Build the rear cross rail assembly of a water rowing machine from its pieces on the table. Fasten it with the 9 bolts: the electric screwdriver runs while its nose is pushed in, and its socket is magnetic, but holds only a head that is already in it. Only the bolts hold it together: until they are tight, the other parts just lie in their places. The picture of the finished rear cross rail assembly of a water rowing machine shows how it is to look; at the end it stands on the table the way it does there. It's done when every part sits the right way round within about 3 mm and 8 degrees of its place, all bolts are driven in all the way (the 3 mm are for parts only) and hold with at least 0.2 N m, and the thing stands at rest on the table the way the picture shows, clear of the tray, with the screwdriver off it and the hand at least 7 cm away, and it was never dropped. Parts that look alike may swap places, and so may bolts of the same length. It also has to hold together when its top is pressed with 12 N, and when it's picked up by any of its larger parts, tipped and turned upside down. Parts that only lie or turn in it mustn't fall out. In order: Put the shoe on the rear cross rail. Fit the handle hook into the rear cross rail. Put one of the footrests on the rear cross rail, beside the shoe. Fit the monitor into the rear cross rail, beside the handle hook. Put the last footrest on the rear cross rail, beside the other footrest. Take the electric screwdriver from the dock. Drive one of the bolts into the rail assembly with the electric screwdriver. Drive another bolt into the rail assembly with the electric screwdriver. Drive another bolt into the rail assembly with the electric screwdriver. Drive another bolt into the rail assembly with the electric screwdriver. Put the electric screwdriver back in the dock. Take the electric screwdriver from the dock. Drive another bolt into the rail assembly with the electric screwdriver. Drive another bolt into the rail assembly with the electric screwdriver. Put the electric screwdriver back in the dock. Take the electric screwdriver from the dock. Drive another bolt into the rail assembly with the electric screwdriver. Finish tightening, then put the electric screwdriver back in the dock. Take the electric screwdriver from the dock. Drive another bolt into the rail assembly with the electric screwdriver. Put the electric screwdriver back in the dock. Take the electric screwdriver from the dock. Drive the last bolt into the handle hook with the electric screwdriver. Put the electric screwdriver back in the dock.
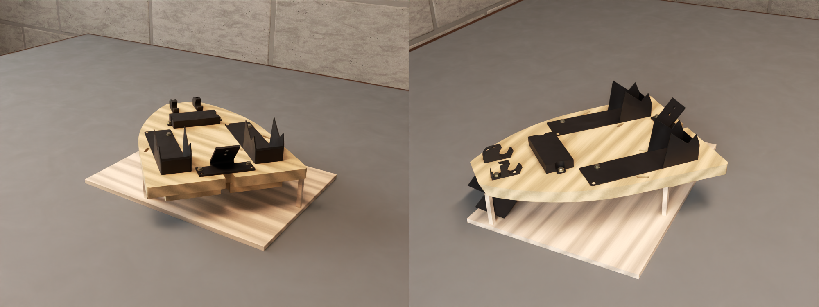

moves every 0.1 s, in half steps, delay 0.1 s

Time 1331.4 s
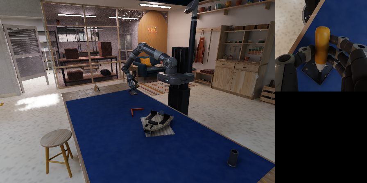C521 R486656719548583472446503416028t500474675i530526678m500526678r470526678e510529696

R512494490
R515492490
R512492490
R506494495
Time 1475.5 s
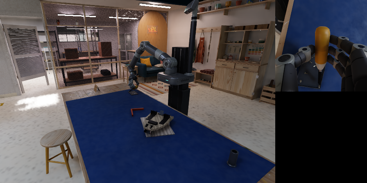C521 R484654710521581445420482443028t500474675i530526678m500526678r470526678e518525702

R486504499510498490500
R492508509
R493510511
R494508508
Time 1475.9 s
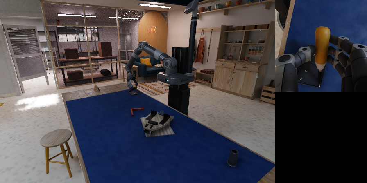C521 R481656711527582450419491441028t500474675i530526678m500526678r470526678e512527697

R495504507
R502502509500494500500
R512500518500480500500
R517498520501474502500
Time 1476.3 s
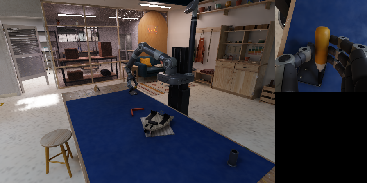C521 R482657713531582452424491436028t500474675i530526678m500526678r470526677e511530698

R509498514501484502500
R501498504505492496500
R496500498513488487500
R493500495520484481500
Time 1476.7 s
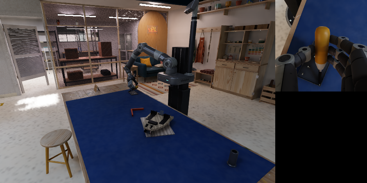C521 R483657715536583457430494429028t500474675i530526678m500526678r470526678e510530697

R493498495522482479500
R495498497522480479500
R495498497523480478500
R493498495525480480500
